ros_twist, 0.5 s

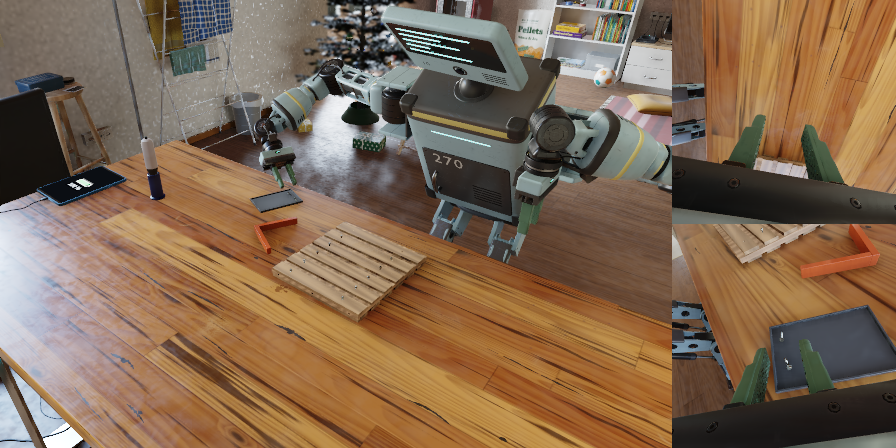R 283 -529 45, 34 74 -58, 91 -41 0, 34. L 432 279 267, -1 0 -100, 100 -4 -1, 41. Base. Camera 1392 498 818, -68 -51 -53, -60 80 1

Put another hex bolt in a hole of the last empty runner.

right_twist: {linear: {x: 0.001, y: 0.000, z: -0.011}, angular: {x: 0.00, y: 0.00, z: 0.17}}
right_gripper: {position: 0.011}
left_twist: {linear: {x: 0.000, y: 0.000, z: 0.000}, angular: {x: 0.00, y: 0.00, z: 0.00}}
left_gripper: {position: 0.041}
cmd_vel: {linear: {x: 0.000, y: 0.000}, angular: {z: 0.000}}
